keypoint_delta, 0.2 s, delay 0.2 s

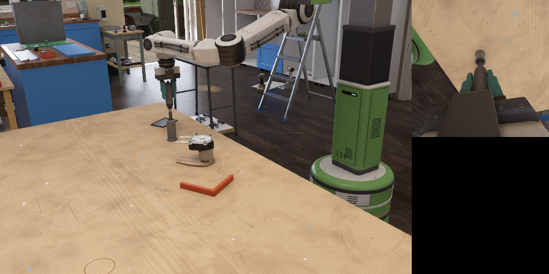R -171 446 1665, 0 100 0, -94 0 -35, 32. Base. Camera 645, -1 36 93, 100 4 0

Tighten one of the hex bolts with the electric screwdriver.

R518439466471500490530500512 B500500500
